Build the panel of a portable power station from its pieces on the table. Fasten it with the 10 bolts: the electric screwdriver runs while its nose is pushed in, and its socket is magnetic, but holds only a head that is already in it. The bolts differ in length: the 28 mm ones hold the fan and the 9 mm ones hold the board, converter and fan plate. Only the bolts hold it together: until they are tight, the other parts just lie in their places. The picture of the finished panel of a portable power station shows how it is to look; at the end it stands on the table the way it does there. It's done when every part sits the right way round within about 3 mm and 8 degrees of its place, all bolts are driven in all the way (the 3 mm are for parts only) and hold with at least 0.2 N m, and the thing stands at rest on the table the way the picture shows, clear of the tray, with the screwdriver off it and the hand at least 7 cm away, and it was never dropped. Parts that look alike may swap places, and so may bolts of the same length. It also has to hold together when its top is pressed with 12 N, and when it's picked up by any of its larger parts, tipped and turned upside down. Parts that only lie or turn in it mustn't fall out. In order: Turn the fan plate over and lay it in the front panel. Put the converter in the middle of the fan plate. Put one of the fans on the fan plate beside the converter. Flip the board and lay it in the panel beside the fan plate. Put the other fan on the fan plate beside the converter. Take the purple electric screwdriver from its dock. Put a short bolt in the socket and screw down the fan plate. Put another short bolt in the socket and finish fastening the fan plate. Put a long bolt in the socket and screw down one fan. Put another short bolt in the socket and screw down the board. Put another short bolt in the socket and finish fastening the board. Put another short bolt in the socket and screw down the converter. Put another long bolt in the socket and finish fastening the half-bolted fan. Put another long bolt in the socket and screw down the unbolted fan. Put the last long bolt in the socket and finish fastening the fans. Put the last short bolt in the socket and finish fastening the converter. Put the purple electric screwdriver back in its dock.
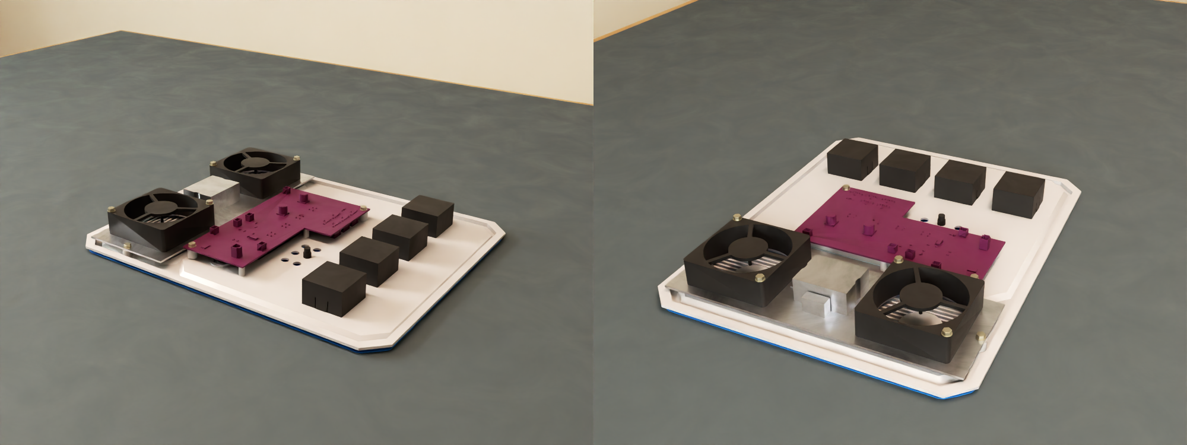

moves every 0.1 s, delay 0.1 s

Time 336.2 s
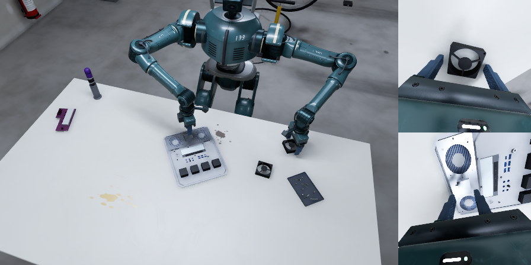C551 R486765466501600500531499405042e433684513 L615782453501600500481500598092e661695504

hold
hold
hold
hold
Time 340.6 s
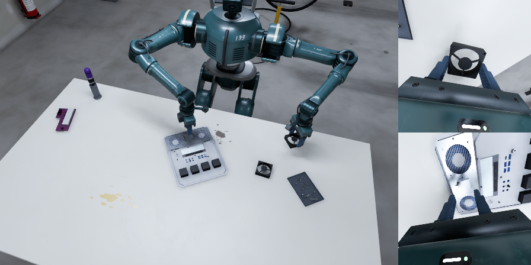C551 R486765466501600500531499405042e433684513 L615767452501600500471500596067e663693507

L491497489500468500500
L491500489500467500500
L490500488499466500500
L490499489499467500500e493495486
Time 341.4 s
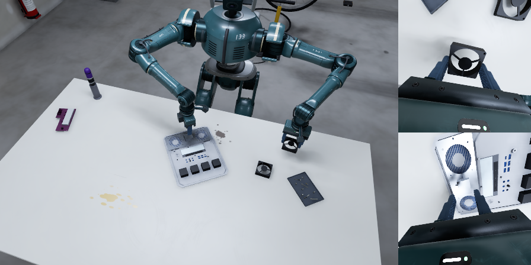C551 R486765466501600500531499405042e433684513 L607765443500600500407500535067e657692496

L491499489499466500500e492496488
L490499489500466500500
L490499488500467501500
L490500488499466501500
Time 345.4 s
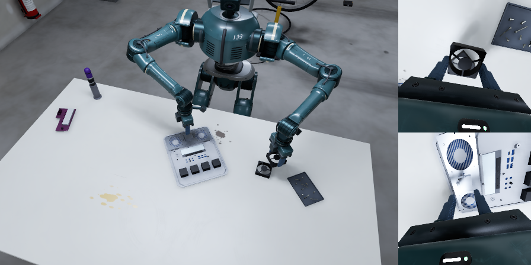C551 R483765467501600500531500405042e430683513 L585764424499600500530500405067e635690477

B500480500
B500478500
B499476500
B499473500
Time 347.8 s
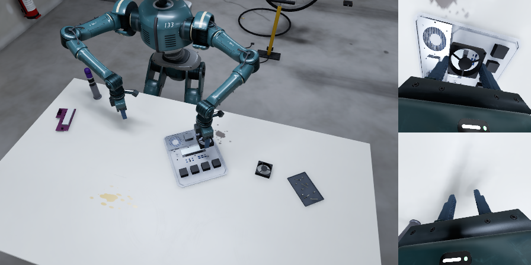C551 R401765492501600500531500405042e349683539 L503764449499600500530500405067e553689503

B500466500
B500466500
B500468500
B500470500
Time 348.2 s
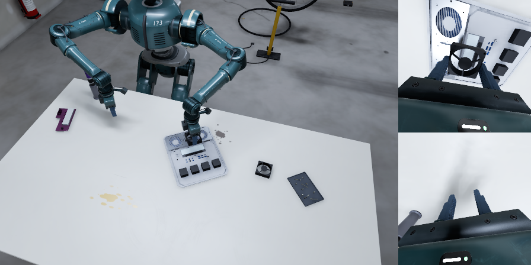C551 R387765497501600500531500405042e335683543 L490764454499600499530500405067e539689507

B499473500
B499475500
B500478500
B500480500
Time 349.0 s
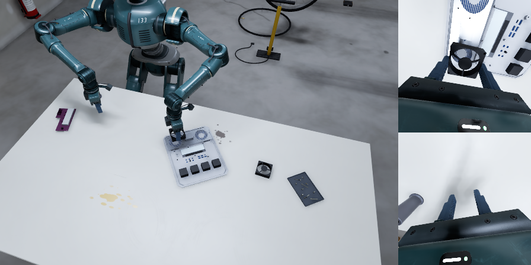C551 R369765503501600500531500405042e316683549 L471764460499600499530500405067e521689513

B500494500
hold
hold
hold
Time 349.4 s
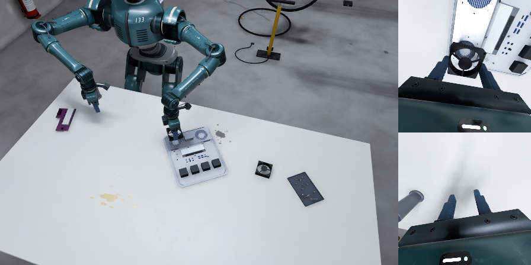C551 R366765503501600500531500405042e314683550 L469764460499600499530500405067e518689513

hold
hold
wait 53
L500503500
L500506500
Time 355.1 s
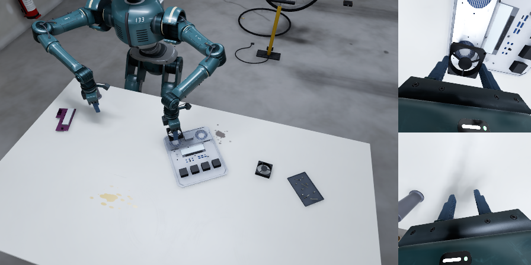C551 R366765503501600500531500405042e314683550 L469764460499600499530500405067e518689513

L499512500
L499517500
L499520500
L500519500
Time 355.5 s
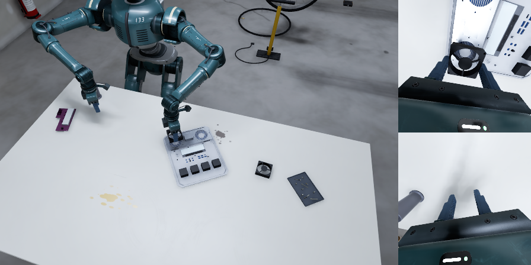C551 R366765503501600500531500405042e314683550 L468768460499600500530500405067e517691513

L500515500
L500511500
hold
L500501500
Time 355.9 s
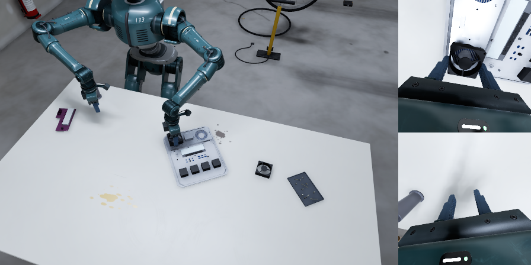C551 R366765503501600500531500405042e314683550 L468775460499600500530500405067e516694512

hold
hold
L500500500
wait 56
L500502500
L500504500
L500506500
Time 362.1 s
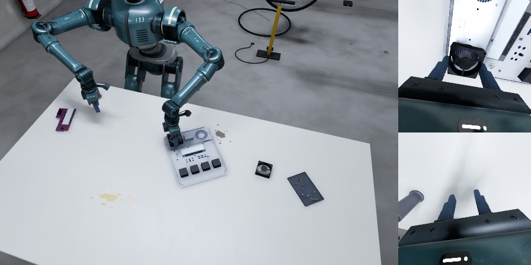C551 R366765503501600500531500405042e314683550 L468776460499600499530500405067e516694512

L500506500
L500504500
L500503500
L500502500
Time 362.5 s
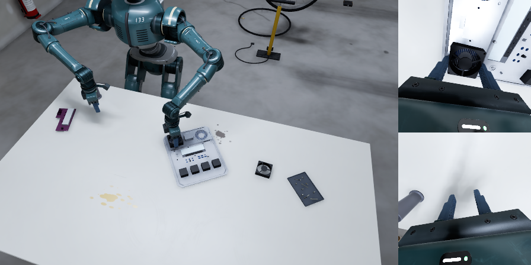C551 R366765503501600500531500405042e314683550 L468778460499600500530500405067e516695512

L500502500
hold
hold
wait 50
L500500500500500500514
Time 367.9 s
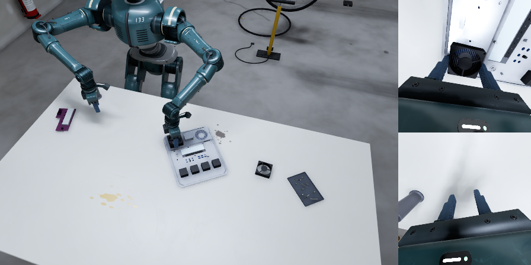C551 R366765503501600500531500405042e314683550 L468779460499600500530500405067e516695512

L500500500500500500508
hold
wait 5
L500499500
L500495500
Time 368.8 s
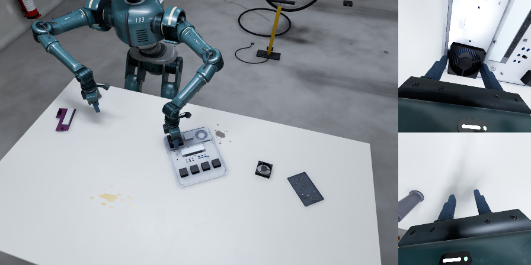C551 R366765503501600500531500405042e314683550 L468779460499600500530500405075e516695512

L500489500
L500480500
L500472499
L500473500
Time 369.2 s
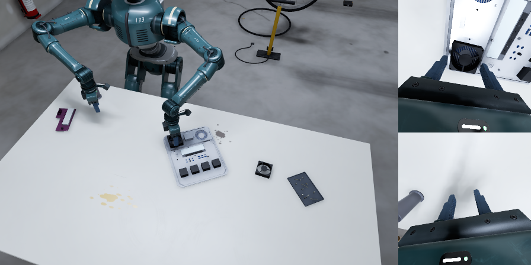C551 R366765503501600500531500405042e314683550 L468773460499600499530500405075e516694512

L500478500
L500487500
hold
hold
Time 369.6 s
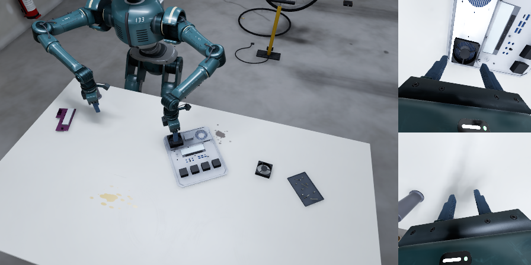C551 R366765503501600500531500405042e314683550 L468765460499600499530500405075e518691513

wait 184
R499500500
R496500499500497500500
R491500498500493500540
R483500497500487501540
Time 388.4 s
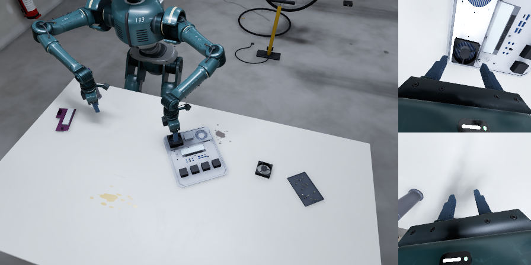C551 R365765503501600500534500406044e314684550 L468765460499600500530500405075e518691513

R476500495500481501540
R468500494500475501500
R463500493501471501500
R460500493501469501500
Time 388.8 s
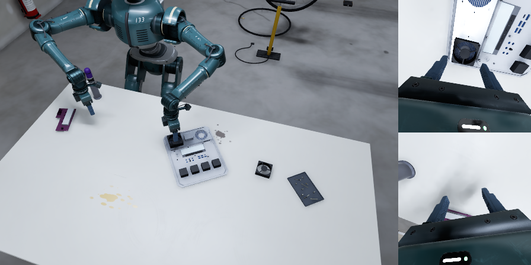C551 R354765501499600500560500420080e310684554 L468765460499600500530500405075e518691513

R461500493500469501500
R462500493500469502500
R461500492501469502500
R461501492501470502500
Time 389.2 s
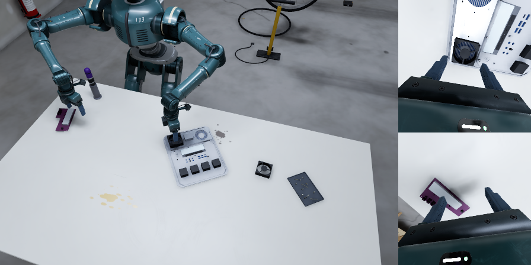C551 R338765498497600501589502454088e304686559 L468765460499600499530500405075e518691513

R463502493501471501500
R469507495501475501500
R476512496501480501500
R484517498500487501500
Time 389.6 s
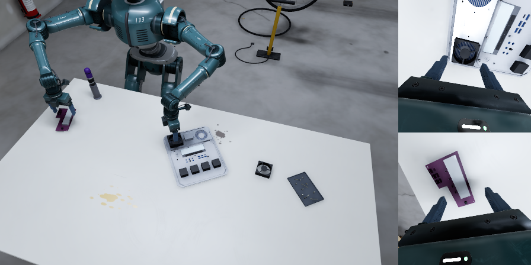C551 R324767495496600501599504490088e302688562 L468765460499600499530500405075e518691513

R491518499500493501500e501505499
R497515500
R500510499
R500506500
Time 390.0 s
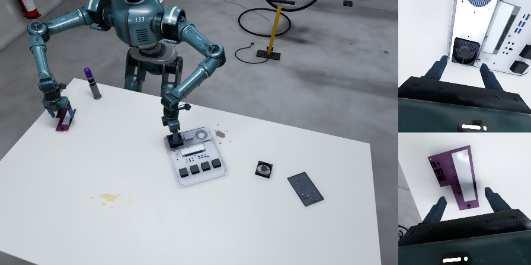C551 R320773495495600501600505500088e302690561 L468765460499600499530500405075e518690513

hold
hold
hold
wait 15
R500503499
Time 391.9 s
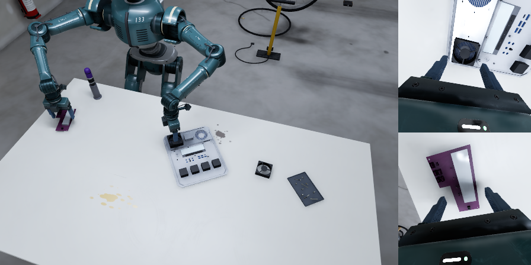C551 R320774495495600501600505499088e302691561 L468765460499600500530500405075e518690513

R500509499
R499515500500500499500
R499518500
R499516500
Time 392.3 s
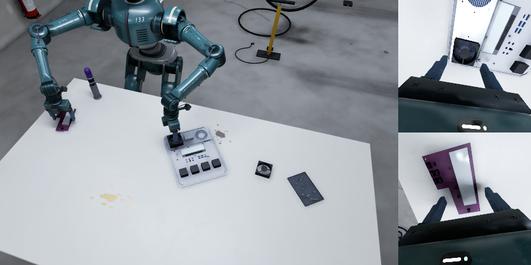C551 R320778495496600501600504499088e303693560 L468765460499600500530500405075e518690513

R500511500
R500505500
hold
hold
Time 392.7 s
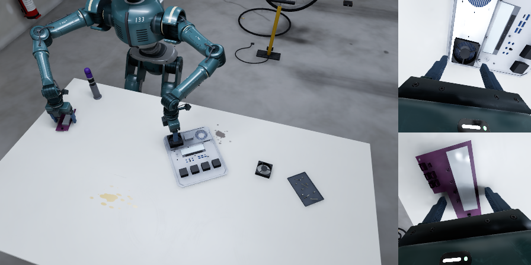C551 R320782495496600501600504499088e304696560 L468765460499600500530500405075e518690513

R500500500500500500462
hold
hold
hold
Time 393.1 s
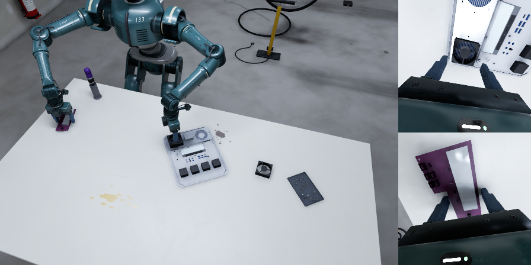C551 R320782495496600501600504499069e304696560 L468765460499600500530500405075e518690513

hold
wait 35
R500498500
R500494500
R499487499
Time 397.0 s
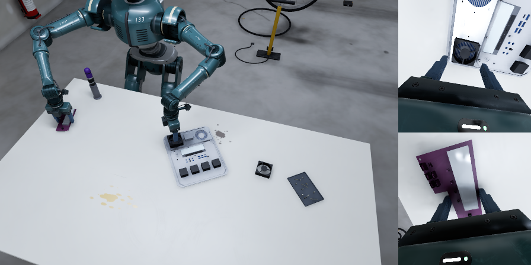C551 R320782495496600501600504499064e304696560 L468765460499600500530500405075e518690513

R499478500
R501470500499499499500 L498499502500501502500
R505465501499498497500 L493496504501501505500
R513463502498495493500 L486491509503502510535
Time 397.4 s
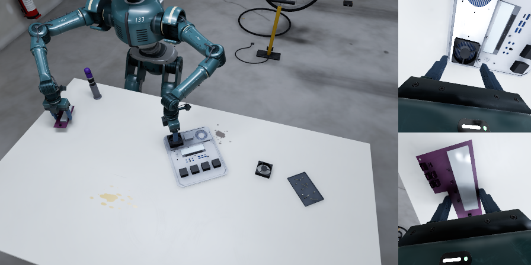C551 R320774495496600500600504500064e302692562 L468765460498600500530500405075e518690513

R523463502496492487500 L476484515505503517500
R532465502493489482500 L467479521506504523500
R539466503491486477500 L460474524507505528500
R542467504489485475500e488502520 L457471526508505531500
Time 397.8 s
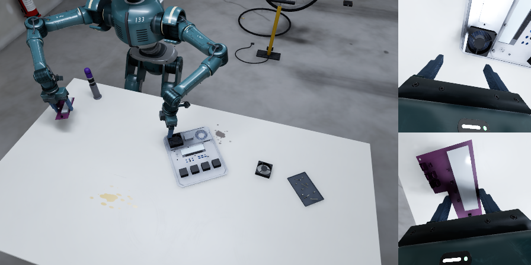C551 R329759495513599495599488510064e298687568 L459759466477597506525512404097e522691516

R544467504487485474500 L456469527507505533500
R545467503485485475500 L457469527506505533500
R545467504484486475500 L457468526506504533500
R545466504482487475500 L457467526506504534500e505510506
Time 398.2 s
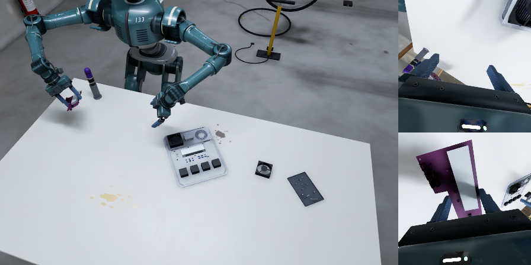C551 R347746496548586484584460536064e293690575 L441746477438577518508529405110e527694520

R544465504481488476500 L458466526506504534500
R543465504480489477500 L460466525505503533500
R543465505480490476500 L460467525505502533500
R543464505479492476500 L460469524504501530500
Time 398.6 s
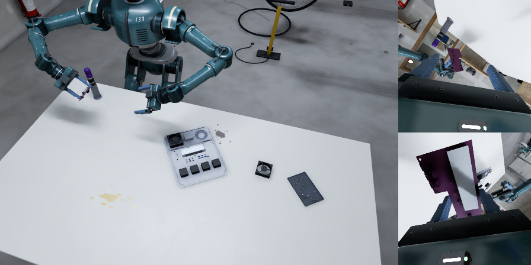C551 R365731498576560475560449561064e291696580 L424732488412539527488536407110e528700522

R541464505478494477500 L462474522503501525500
R539465505478495479500 L465481519502500518500
R535468505480496480500 L468489515502500511500
R527474504484497484500 L474495510501500505500
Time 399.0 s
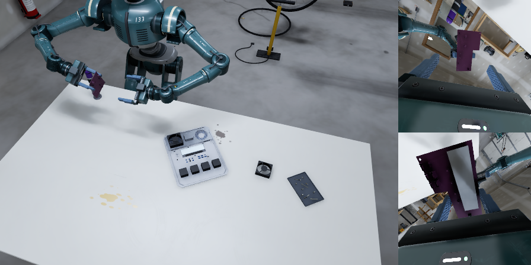C551 R383716500593523471537456582064e293708581 L408721497404504529474533409110e524709520

R518482503489499489500 L481498506
R510489502494500494500 L490499503
R504496501498500497500 L496500501
hold
